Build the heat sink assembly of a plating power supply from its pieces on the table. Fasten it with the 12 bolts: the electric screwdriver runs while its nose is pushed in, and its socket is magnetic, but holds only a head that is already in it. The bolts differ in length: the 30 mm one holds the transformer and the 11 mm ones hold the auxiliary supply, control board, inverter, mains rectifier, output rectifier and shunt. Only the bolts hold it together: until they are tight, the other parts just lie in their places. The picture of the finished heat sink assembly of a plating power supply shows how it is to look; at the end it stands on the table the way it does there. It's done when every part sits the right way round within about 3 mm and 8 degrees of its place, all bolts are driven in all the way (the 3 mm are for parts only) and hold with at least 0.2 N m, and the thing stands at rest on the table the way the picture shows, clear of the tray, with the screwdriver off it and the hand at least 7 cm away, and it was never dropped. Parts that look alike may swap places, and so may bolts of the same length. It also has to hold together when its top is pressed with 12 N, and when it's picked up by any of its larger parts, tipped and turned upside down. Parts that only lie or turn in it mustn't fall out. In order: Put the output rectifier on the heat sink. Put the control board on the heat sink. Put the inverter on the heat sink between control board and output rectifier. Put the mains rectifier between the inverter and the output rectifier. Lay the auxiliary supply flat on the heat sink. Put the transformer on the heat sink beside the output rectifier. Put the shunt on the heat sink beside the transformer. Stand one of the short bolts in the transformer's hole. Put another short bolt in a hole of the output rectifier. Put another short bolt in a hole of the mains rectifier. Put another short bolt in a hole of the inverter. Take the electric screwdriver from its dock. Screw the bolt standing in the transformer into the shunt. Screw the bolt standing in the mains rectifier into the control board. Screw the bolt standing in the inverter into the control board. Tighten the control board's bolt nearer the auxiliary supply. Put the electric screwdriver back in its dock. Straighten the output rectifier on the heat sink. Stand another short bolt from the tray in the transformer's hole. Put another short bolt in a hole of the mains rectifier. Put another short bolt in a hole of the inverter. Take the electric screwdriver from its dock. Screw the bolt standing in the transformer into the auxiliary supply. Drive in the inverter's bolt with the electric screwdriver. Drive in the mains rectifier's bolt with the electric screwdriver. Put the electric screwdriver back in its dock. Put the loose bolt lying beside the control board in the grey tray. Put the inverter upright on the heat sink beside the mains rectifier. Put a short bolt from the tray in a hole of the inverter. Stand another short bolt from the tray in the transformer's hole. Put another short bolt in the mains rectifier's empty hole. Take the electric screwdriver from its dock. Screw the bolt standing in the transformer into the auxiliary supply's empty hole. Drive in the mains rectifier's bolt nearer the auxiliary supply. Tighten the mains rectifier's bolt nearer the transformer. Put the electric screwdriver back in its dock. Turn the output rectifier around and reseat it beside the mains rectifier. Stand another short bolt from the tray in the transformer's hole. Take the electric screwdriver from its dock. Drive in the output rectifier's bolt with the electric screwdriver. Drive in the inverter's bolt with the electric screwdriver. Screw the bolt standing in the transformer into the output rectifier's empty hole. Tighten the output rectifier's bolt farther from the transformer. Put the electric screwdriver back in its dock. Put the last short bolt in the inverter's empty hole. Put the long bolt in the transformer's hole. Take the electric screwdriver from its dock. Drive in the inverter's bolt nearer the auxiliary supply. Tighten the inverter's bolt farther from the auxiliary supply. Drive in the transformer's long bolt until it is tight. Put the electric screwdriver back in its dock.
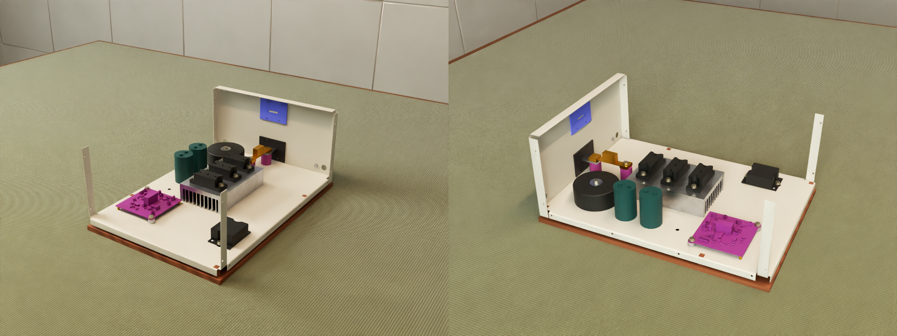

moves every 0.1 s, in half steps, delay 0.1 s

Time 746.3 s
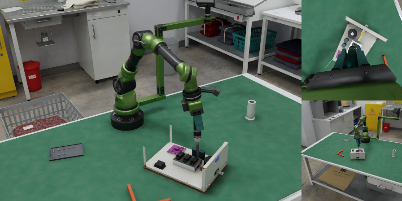C527 R542674536520598502505501400031e489605599

hold
R499500498499502502500
hold
Re514502508
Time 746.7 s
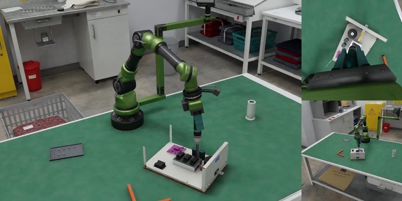C527 R542674536519598501505501400031e489605600

hold
hold
R498500499
R496500499
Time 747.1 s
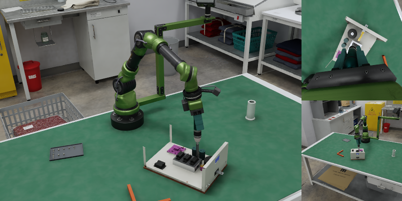C527 R542674536519598501504501400031e491605600

R496502499
R496502499
R496502501
hold
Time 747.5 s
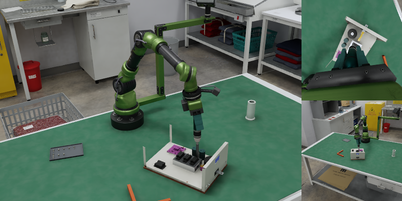C527 R542674536520598501504501400031e490605601

R496502499
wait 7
R496500499
R496498499
R496492499
R494484498
